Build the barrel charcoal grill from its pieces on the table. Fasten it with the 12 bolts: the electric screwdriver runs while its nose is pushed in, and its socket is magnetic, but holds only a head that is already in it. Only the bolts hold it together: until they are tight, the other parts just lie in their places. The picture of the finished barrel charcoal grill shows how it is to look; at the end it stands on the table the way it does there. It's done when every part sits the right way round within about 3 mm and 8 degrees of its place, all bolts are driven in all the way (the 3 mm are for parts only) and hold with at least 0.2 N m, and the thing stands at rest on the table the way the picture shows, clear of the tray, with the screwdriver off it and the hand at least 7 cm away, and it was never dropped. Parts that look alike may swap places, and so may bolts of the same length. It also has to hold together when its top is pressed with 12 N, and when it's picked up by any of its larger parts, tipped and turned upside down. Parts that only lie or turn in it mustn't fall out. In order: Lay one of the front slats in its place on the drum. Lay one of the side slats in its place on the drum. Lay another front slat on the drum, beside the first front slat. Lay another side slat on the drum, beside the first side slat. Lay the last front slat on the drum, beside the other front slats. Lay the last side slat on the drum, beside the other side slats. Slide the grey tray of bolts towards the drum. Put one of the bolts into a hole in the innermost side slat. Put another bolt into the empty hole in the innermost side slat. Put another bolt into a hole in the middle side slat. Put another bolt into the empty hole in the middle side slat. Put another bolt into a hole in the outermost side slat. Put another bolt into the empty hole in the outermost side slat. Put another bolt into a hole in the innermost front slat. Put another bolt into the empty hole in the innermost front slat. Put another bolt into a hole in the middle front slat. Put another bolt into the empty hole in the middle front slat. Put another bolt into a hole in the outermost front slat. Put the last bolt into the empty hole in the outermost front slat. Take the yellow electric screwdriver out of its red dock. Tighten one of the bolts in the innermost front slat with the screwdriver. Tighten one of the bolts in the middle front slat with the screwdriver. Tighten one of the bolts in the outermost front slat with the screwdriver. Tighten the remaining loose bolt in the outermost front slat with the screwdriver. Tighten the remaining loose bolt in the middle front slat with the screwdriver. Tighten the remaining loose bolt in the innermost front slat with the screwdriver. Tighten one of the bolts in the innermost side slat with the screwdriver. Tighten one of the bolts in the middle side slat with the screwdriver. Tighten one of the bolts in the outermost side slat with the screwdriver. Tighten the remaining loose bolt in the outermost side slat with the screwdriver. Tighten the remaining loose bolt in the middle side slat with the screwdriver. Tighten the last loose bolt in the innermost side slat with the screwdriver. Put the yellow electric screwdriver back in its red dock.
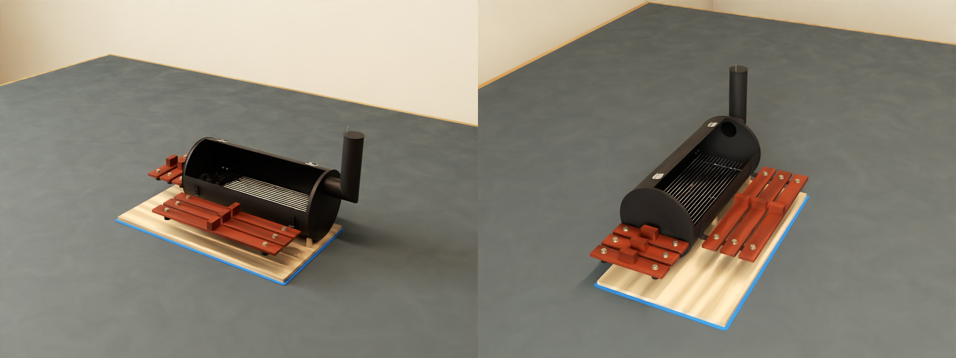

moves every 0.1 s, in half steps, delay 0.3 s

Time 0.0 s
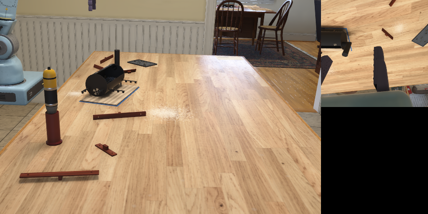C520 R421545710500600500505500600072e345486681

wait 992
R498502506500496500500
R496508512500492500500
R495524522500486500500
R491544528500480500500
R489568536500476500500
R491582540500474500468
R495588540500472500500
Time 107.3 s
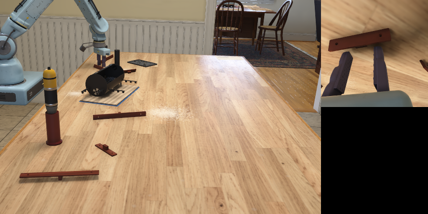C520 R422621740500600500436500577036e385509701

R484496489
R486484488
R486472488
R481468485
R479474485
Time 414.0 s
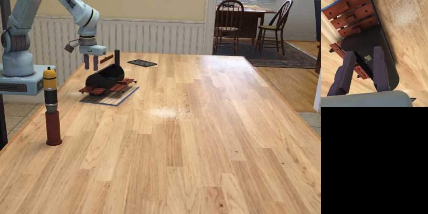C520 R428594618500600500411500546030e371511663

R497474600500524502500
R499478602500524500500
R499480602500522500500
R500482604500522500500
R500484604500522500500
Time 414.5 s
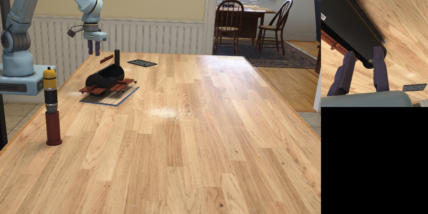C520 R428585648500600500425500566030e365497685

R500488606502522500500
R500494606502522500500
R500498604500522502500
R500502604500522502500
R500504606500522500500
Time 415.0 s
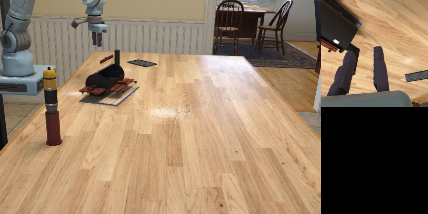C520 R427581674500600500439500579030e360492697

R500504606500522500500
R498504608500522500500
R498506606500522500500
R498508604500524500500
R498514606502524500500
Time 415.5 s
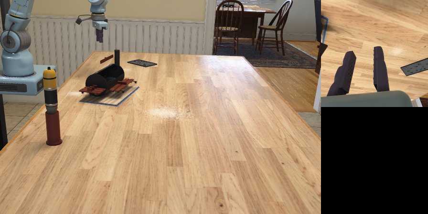C520 R427582706500600500459500591030e357489709

R498516606502522500500
R498518604500522500500
R499522600500522500500
R499524600500522500500
R499526600500524500500
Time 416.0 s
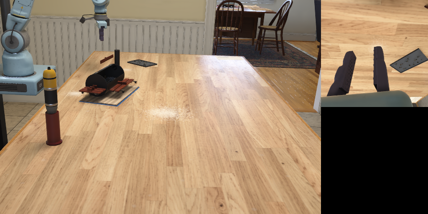C520 R427585732500600500477500597030e359490716

R497530602500524500500
R497534602502522500500
R497538602502522500500
R497546598500522500500
R497554590500522500500
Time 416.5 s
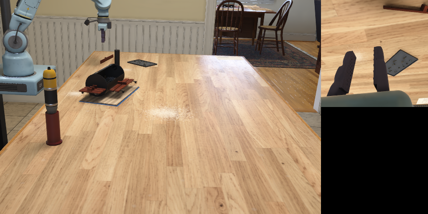C520 R426593763500600500501500600030e368495731

R499560582500522500500
R498558568500520500500
R498552552502516500500
R497540530502512498500
R498526514500508498500
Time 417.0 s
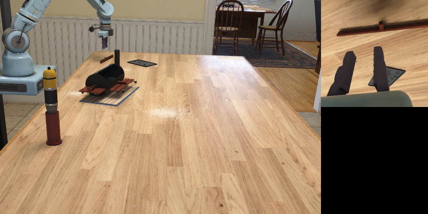C520 R425607785500600499520501598030e375503744

R498512506
hold
hold
hold
hold
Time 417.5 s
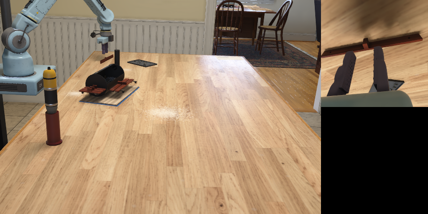C520 R425615792500600500528500596030e378509752

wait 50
R500504500500500500506
R494516502
R492528504500500502500
R494532502
R500528500
R508514498
R516504495
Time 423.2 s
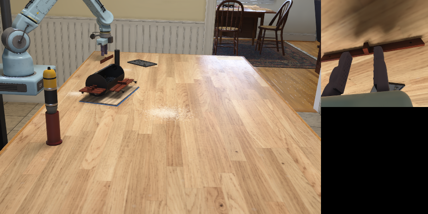C520 R424619792500600500528500596036e380511754

R518500495
R516498495
R512488496
R508476494
R506468492
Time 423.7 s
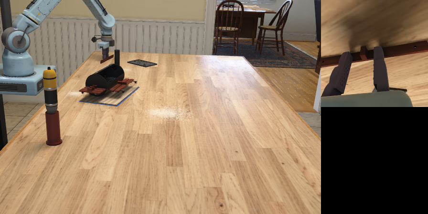C520 R427622791499600500528500596036e383513754

R504468490
R502482492
hold
hold
hold
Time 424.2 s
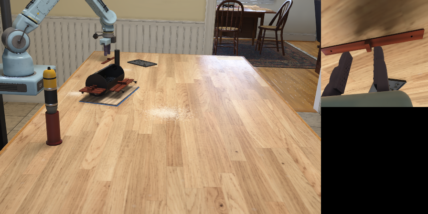C520 R429615789500600500528500596036e381510751

hold
hold
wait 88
R500498500500494500500
R500498500500486500500
R500498500500474500500
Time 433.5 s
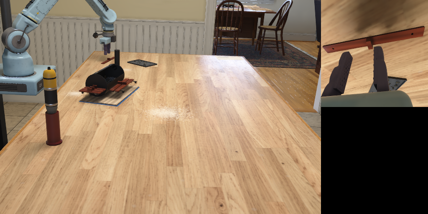C520 R429615789500600500528500596036e381510751

R500498498500462500500
R502496498502452500500
R502496496500442500500
R502498496500436500500
R502498496500438500500
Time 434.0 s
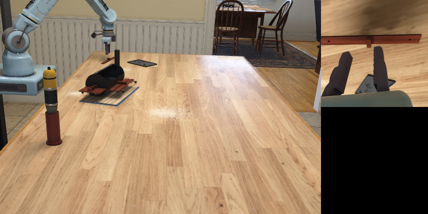C520 R429614789500600500505500600036e382510749

R502498494500438500500
R500498496500438500500
R500498496500436500500
R502498494500436500500
R502500494502438500500
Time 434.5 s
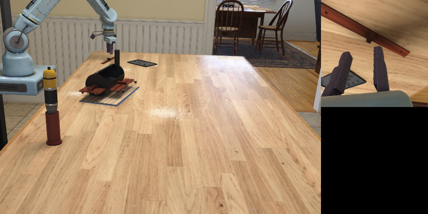C520 R429613787500600500443500582036e385510743

R500500496502438500500
R500500496500436500500
R502500494500438500500
R504500494500438500500
R502500494500436500494
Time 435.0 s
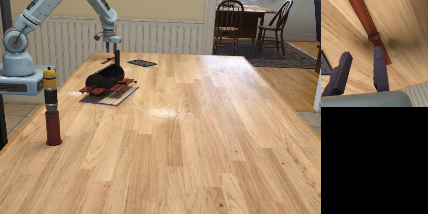C520 R429613786500600500409500540036e388511738

R500500496500436500500
R500502494500438500500
R502500494500438500500
R502500496500438500500
R502502496502438500500e517510475
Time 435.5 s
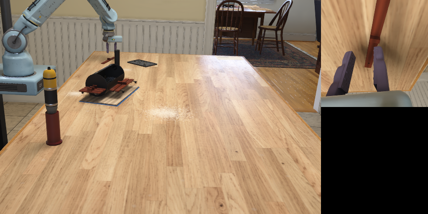C520 R430613785500600500402500481030e391512733

R502502494500436500500
R502502494500436500500
R500502498500438500500
R502504496500442502500
R500504496500448502500
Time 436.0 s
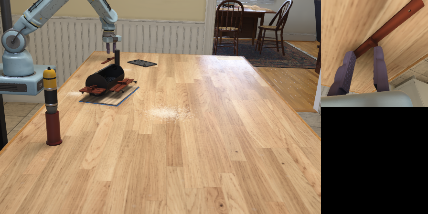C520 R430613783500600500435500424030e396515727

R500502498500462500500
R500502498500476500500
R500502500500488500500
hold
hold
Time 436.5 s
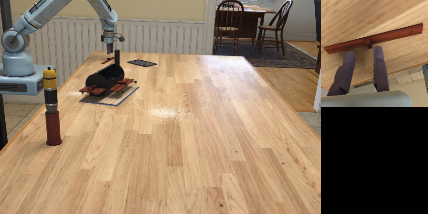C520 R430614782500600499470499405030e398517724

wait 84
R500502500
R498518504
R494542510
R492552512502500500500
R494534508
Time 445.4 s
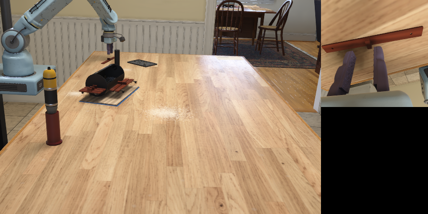C520 R430615782500600499473499404030e398517724

R500512502
hold
R500500500
hold
hold
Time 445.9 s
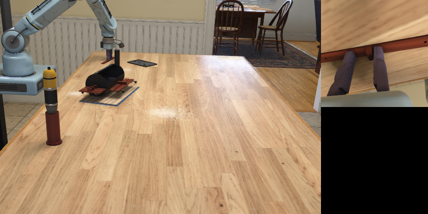C520 R429623784500600500472500404030e401521727

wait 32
R500500500500502500478
hold
hold
hold
R500500500500498500497
hold
hold
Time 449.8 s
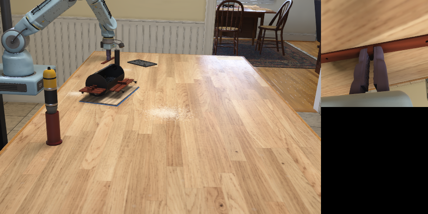C520 R429623784500600500472500404008e401521727

hold
hold
hold
hold
hold
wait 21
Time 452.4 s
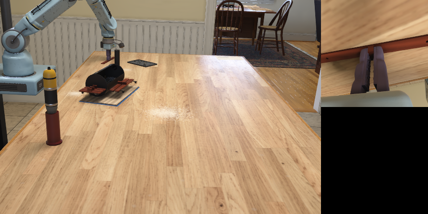C520 R429623784500600500472500404007e401521727

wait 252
R500498500
R500488500
R502480498500502500500
R508482496500508500500
R514486494500518500500
R524484489500530500500
R531478483500542500500
R543474477500554500500
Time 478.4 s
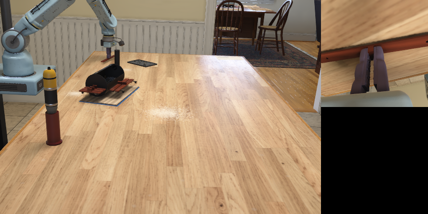C520 R430620784500600500470500405007e400520726

R553474472498560500500
R557478468500562500500
R557482468500562500500
R559480464500562500500
R559482466500560500500
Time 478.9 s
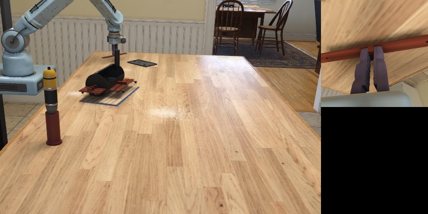C520 R440614779500600500432500426007e399518725

R557484462500562500500
R555488460498562500500
R553488458498562500500
R551488458500562498500
R548488454500562498500
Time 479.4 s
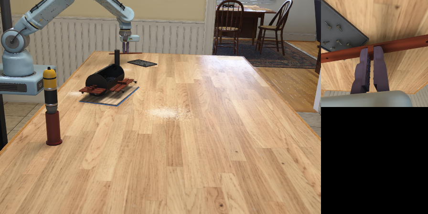C520 R456609769500600501403500477007e400520723

R546488452500562500500
R546488450500562500500
R544488450500560500500
R544490450500562500500
R544492448500562500500
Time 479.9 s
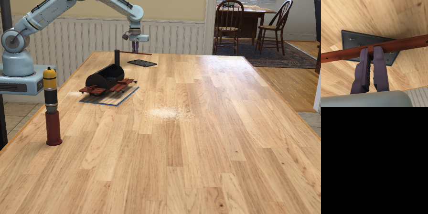C520 R471605755500600500409500542007e404523722

R540492447500562500500
R538492443500562500500
R534492441498562500500
R532492441498562500500
R528492441500560500500
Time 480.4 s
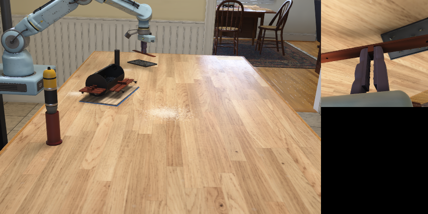C520 R482603743500600501444500583007e407528720

R526492435500562500500
R524494433500564500500
R522496435500562500500
R518496433500562500500
R516496433500562500500
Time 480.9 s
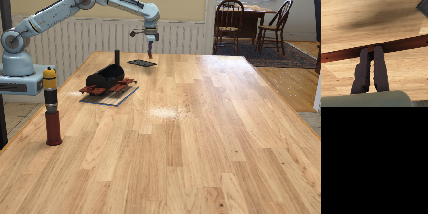C520 R490600726500600500500500600007e411533717

R512496436500560500500
R508498432500562500500
R506496432500562500500
R504498432500562500500
R502502432500562500500
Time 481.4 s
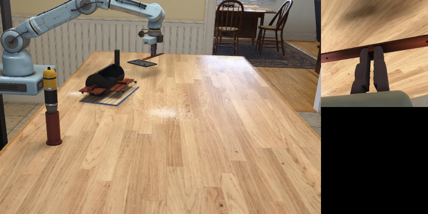C520 R495599706500600500561500579007e414540709

R500500432500562500500
R496500434500562500500
R492504428500562500500
R490502430500562500500
R486502430500562500500
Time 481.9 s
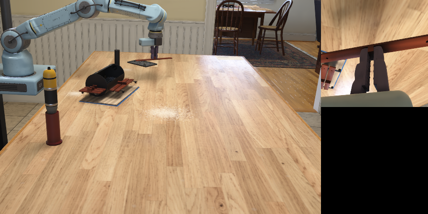C520 R496599687500600500595500531007e416544701

R484502435500562500500
R482502435500562500500
R480504435500562500500
R476506433500562500500
R474504439500562500500
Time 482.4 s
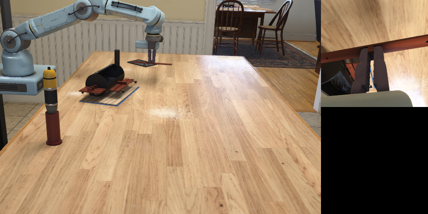C520 R492600668500600500596500472007e414545693

R470506437498564500500
R470508439498560500500e487490472
R470512439500560500500
R468514441500562500500
R466514445500562500500
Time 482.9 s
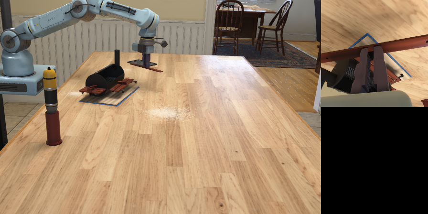C520 R486601652500600500567500426007e412543688

R464516445500562500500
R466518445500560500500
R470520453500554500500
R475520465500546500500
R483514479500532498500
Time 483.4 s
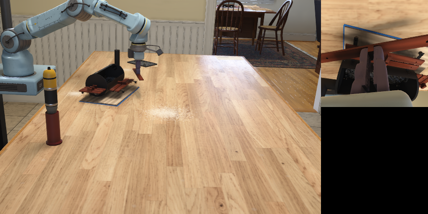C520 R476605636500600500514500401007e410542681

R490508486500518500500
R494504494500508500500
hold
hold
hold
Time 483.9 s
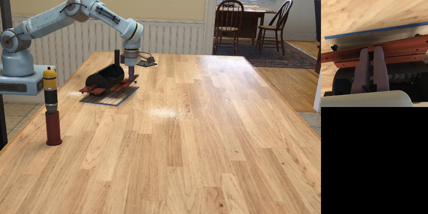C520 R471609628500600500477500403007e409543679

hold
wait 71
R500504500500502500500
R496516502500504500500
R492530504500506502500
R492526504500506502500
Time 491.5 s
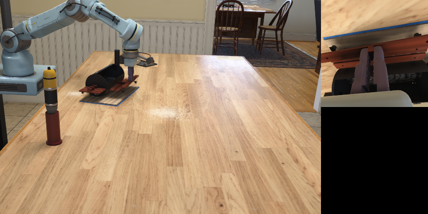C520 R470609627500600500476500403007e409542679

R496514502
hold
R500500500
hold
hold
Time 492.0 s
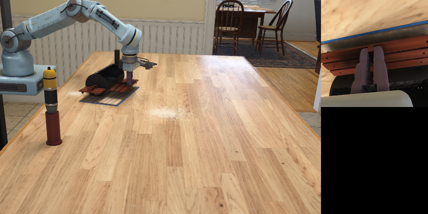C520 R469614628499600500472500404007e410543680

hold
hold
R500500500500500500513
hold
hold
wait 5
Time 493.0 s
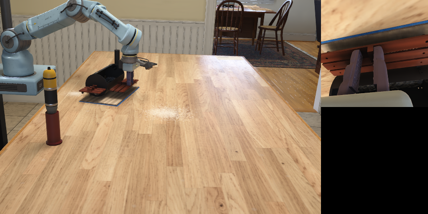C520 R469614628499600500472500404020e409543680

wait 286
R500494498
R498484494
R498476494500498500500
R502478500500492500500
R506482508500480500500
R509476516500466500500
R511468524500454500500
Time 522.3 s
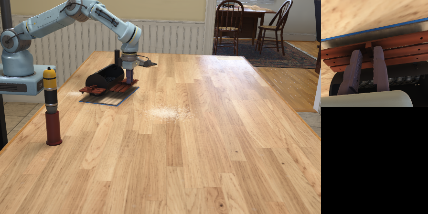C520 R469611627499600500472500404020e409542679

R517466537500444500500
R522470545500440500489
R524476551500438500500
R524480555500436500500
R522486555500436500500
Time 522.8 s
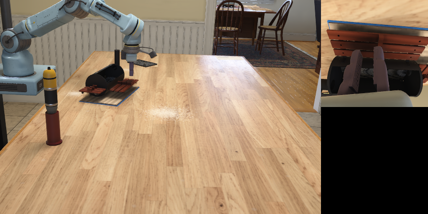C520 R471604633500600500508500400020e408538681

R522486555500438500500
R522486559500436500500
R522490559500436500500
R520492557500438500500
R520492559500438500500
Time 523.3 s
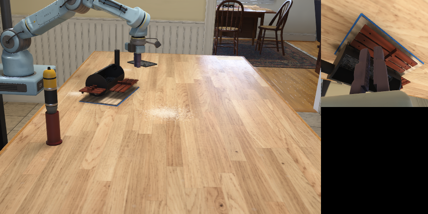C520 R478599647500600500563500422007e407534687

R520492561500436500500
R518494559500438502500
R516496559500438502500
R514498560500436500500
R514500560500436500500
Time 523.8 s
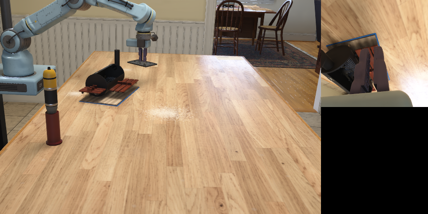C520 R484596665500600500598499478007e408533694

R512500562500436500500
R512500560502438500500
R512496560500436500500
R512498562500436500500
R512498562500438500500
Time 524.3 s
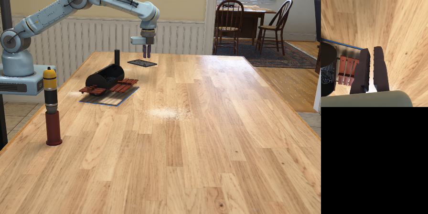C520 R487596680500600500595500532007e409532698

R510500560500438500500
R510502564500438500500
R508502564500438500500
R506504562500438500500
R506502562500436500500
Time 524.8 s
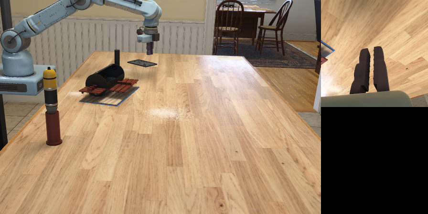C520 R490595697500600500559500580007e410533704

R506502562500436500500
R506504564500436500500
R504506562500436500500
R502506560500438500500
R502506560500438500500
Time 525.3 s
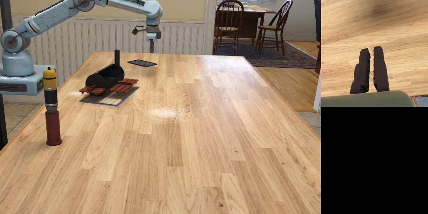C520 R493596716500600500497500600007e412535712

R502506564502436500500
R500508564500436500500
R498508562500438500500
R498508560500438500500
R498508558500438500500
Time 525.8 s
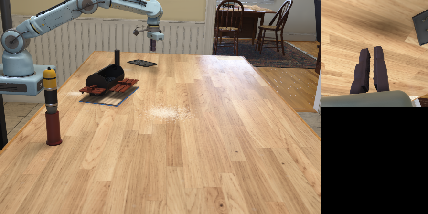C520 R493598733500600500440500580007e414539719

R498510564500436500500
R498510560500438500500
R496512562502436500500
R494514560502436500500
R494518560500436500500
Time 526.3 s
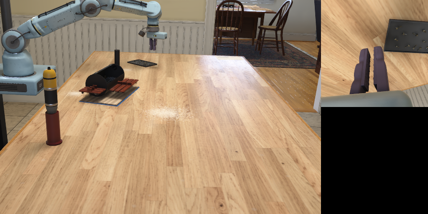C520 R493600748500600500407500538007e415542725

R494522558500438500500
R492526556500438500500
R492530552500436498500
R494534546500440500500
R493536536500446500500
